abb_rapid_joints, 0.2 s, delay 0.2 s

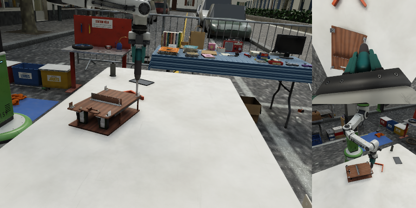R joints 61 81 -95 80 -99 84 -83, 838 -170 1020, 0 0 -100, 98 21 0, 32. Torso joints 549. Base. Camera 1051 -1332 1266, -9 93 -36, 99 13 7
MoveAbsJ [61.2,80.6,-94.8,79.5,-98.6,83.7,-83.0], vmax, fine, tool0;
g_MoveTo 32.4;
Set_torso [548.6];
Set_base [0.0,0.0,0.0];

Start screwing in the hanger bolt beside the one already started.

MoveAbsJ [61.0,80.1,-95.0,78.7,-98.7,83.2,-83.5], vmax, fine, tool0;
g_MoveTo 0.0;
